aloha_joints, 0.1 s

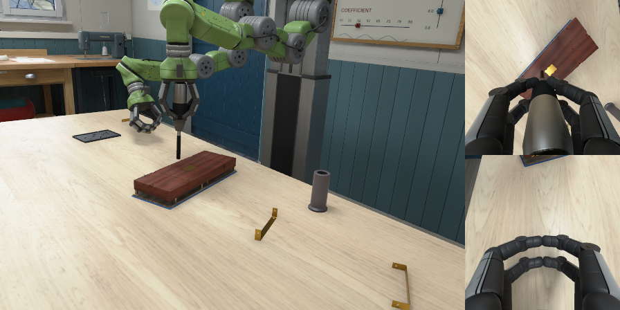R joints 3 5 59 33 77 -119 42, 571 -77 54, 0 59 -81, 100 0 0, 0, tips 18 -6 130, 18 6 130, -18 7 130, -18 -6 130. L joints 7 50 43 11 48 -133 12, 675 277 195, -1 0 -100, -87 49 1, 11, tips 20 14 144, 18 -13 144, -18 -11 144, -18 15 144. Torso joints 643. Base. Camera 1212 1118 423, -62 -72 -32, -76 64 5
[0.129, 0.875, 0.755, 0.193, 0.842, -2.313, 0.208, 0.09, 0.020, 0.014, 0.144, 0.018, -0.013, 0.144, -0.018, -0.011, 0.144, -0.018, 0.015, 0.144, 0.055, 0.086, 1.027, 0.572, 1.341, -2.085, 0.731, 0.00, 0.018, -0.006, 0.130, 0.018, 0.006, 0.130, -0.018, 0.007, 0.130, -0.018, -0.006, 0.130, 0.643, 0.000, 0.000, 0.000]

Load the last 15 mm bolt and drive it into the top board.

[0.128, 0.894, 0.728, 0.192, 0.837, -2.306, 0.204, 0.00, 0.019, -0.001, 0.137, 0.022, 0.010, 0.132, -0.018, 0.012, 0.131, -0.018, -0.010, 0.132, 0.055, 0.102, 1.012, 0.564, 1.338, -2.081, 0.726, 0.00, 0.018, -0.005, 0.129, 0.018, 0.003, 0.130, -0.018, 0.003, 0.129, -0.018, -0.004, 0.128, 0.643, -0.001, 0.000, 0.000]
